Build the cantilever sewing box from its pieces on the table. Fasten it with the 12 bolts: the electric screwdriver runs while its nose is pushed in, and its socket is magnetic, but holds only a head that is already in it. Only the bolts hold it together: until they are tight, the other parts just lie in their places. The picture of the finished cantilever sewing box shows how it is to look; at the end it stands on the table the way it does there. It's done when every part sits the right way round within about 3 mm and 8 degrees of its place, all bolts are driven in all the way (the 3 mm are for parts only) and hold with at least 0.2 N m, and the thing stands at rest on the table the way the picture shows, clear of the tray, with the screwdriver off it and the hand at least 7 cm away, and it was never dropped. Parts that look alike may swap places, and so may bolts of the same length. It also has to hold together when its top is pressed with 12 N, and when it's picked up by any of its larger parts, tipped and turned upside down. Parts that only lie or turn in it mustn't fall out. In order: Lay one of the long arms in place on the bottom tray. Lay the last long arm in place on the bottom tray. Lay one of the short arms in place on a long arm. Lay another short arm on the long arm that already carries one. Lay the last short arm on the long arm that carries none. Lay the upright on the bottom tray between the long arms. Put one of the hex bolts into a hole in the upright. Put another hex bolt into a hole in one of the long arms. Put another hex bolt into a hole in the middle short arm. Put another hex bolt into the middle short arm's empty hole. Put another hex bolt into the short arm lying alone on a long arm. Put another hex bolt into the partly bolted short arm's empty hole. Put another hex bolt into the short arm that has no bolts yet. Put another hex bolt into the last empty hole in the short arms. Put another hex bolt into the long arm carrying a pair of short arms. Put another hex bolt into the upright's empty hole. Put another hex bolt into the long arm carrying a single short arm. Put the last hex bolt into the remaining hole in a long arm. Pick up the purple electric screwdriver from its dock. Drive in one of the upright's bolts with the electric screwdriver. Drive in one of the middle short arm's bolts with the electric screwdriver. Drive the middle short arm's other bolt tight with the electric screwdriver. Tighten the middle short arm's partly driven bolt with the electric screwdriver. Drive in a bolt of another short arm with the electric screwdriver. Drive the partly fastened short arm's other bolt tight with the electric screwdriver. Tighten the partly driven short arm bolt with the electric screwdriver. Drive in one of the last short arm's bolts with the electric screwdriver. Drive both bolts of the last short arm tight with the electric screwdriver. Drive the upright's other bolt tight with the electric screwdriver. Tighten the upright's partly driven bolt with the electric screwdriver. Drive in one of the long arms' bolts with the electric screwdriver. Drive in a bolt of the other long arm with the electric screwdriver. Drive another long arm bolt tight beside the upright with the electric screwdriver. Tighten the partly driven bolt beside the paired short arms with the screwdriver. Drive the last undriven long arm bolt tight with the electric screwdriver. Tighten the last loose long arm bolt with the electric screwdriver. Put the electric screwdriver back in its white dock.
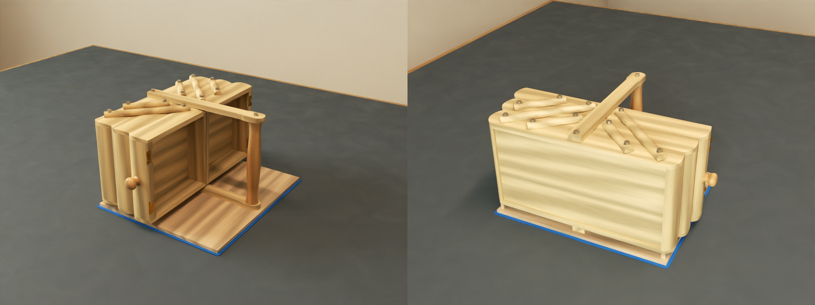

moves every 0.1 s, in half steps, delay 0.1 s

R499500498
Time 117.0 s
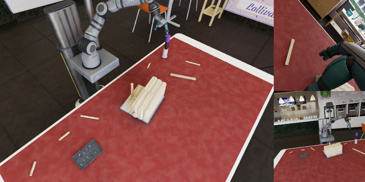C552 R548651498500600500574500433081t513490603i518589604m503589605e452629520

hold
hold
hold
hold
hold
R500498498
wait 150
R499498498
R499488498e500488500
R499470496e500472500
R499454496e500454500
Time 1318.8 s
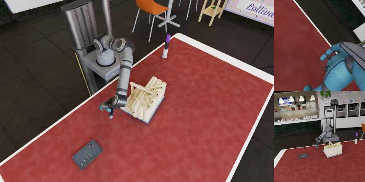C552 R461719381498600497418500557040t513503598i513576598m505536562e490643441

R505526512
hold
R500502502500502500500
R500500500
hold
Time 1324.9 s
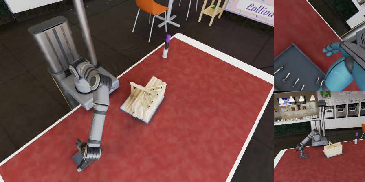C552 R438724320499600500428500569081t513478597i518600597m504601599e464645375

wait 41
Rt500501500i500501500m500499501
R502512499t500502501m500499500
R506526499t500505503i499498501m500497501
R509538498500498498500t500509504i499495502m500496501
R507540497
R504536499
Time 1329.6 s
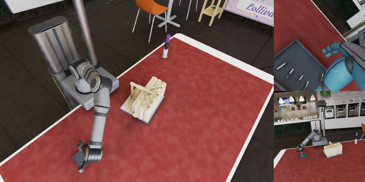C552 R439729320500600500427500569081t513484600i517598598m504598600e464648375

R502528500t500503501i500498501
R500518500
Rt500492497i501503500m500502500
Rt499491496
Ri500502499m500501500
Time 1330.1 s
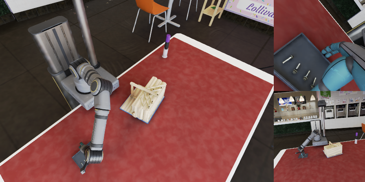C552 R439734320500600500427500569081t513485600i518597599m504598600e464651373

Rt500499500i500498501
Rt501506503i500495502m500499501
Rt501511504i500494503m500498501
Rt500510503i500494502
Rt500507502m500498500
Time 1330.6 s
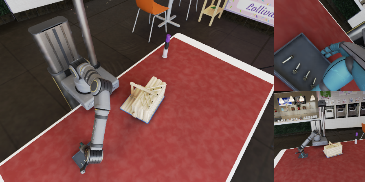C552 R439734320500600500427500569081t513487601i518594601m504597601e464651373

R500500500
hold
hold
Rt500505501i500496502m500499501
hold
Ri500495502m500498501
Rt500504501i500494502
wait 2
Rt499505501
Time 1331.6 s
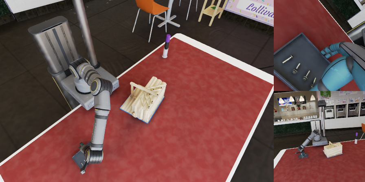C552 R439734320500600500427500569081t513488602i518593601m504594602e464651373

hold
hold
hold
hold
hold
hold
hold
Ri499494502
Rt500505501
hold
hold
hold
hold
hold
hold
hold
hold
Ri500494502
hold
hold
hold
hold
hold
Rt499504501
hold
hold
Rt499505501
hold
Rm500498501
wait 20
R500500502500498500500
R501500502500496500500
R503500503500494500500t499504501
R503500505498492500500
R504500507498488500500m500499500
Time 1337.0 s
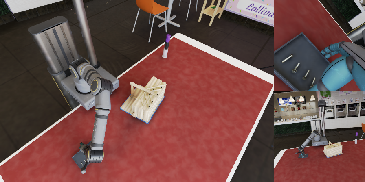C552 R439734320500600500426500567081t514488602i518593601m504594602e465651374

R506502508500484500500t497505501
R508502510500482500500t496505501
R510502511500480500500
R509502512500480500500t495505501i500493503
R511502513500478500500
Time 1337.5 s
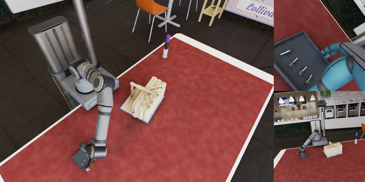C552 R440734322500600499418500557081t515488602i518594601m504594602e467649377

R511502513500476500500t494505501
R513502515500472498500
R513502515500470498500t493506501m500500501
R517502516500470498500
R516502518500468500500m501500500
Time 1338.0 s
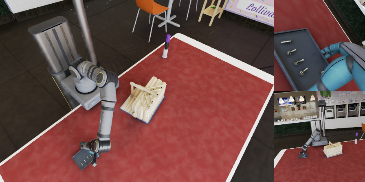C552 R443734324500600500409500541081t516486601i519596601m504594602e471645382

R518502519500468500500
R518502521500466500500t491508502m499498500
R516504518500464500500t491508502i501489504m499499500
R516506518500464500500t493507502i501492503
R517510516500464500500t501508503i499495502
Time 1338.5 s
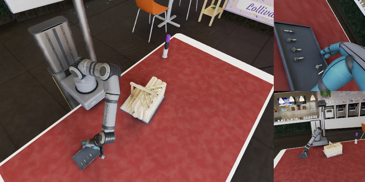C552 R446733328500600499402500517081t511486601i519594601m504594602e474641389

R518510519500464500500t502505502
R519506517500464498500t503503501
R519504517501466496500
R500500498500502500500m500496502
Rt500502500i500496501
